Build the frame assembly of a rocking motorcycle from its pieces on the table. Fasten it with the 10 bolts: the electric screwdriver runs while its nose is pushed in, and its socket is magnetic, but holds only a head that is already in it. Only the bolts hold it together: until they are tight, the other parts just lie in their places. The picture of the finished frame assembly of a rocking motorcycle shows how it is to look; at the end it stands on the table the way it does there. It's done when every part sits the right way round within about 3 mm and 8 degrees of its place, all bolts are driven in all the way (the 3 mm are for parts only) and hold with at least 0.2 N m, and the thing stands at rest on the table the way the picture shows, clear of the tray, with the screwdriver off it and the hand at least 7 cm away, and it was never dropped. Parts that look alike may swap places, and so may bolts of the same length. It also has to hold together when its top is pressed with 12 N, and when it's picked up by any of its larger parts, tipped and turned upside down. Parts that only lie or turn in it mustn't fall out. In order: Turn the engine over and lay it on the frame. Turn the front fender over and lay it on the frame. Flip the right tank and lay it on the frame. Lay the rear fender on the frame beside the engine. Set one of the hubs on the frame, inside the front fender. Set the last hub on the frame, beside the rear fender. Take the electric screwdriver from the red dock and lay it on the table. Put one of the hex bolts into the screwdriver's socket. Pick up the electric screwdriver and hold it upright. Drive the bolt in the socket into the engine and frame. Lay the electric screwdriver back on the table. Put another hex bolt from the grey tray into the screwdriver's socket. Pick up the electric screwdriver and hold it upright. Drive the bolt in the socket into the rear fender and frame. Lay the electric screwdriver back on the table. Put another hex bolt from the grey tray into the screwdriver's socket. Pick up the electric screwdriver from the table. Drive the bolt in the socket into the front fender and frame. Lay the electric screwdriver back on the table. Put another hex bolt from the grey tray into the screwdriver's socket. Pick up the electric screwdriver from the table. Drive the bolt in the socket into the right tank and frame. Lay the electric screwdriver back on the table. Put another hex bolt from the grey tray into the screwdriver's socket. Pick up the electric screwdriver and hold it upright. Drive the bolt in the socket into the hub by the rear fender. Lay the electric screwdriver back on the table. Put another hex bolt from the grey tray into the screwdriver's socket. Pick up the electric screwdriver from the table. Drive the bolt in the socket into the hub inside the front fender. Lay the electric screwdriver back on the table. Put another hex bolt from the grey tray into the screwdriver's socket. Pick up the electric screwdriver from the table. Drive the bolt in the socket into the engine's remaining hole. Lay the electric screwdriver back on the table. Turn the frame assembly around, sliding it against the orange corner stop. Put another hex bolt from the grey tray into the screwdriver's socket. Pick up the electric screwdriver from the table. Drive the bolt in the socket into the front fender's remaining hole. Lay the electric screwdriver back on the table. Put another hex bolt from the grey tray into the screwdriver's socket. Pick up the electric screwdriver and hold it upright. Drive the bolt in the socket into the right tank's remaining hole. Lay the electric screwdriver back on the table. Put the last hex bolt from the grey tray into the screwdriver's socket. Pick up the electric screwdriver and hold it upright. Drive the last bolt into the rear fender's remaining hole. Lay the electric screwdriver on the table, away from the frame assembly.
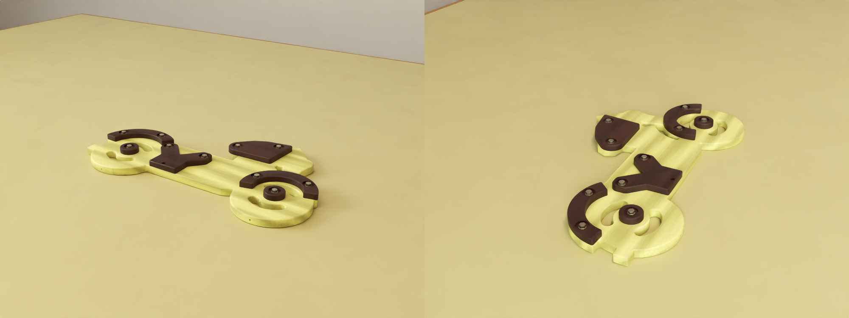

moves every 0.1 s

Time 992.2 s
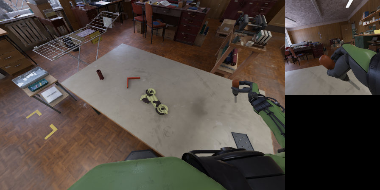C554 R665621360477560576578465551028t516525624i524567625m506567624r490543556e623580252 E495554

R509506498490512490500
R507506498491513491500
R506505498491514492500
R505505497492515493500
R504505496493516495500
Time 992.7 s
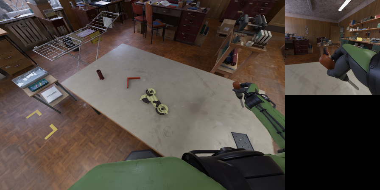C554 R669624359502572569584461538028t516525624i524567625m506567624r490543556e623581251 E495554

R503505495494516497500
R502504495494517499500
R502505494495517500500
R502506493495517502500t501529489
R502507492495517503500t501529490
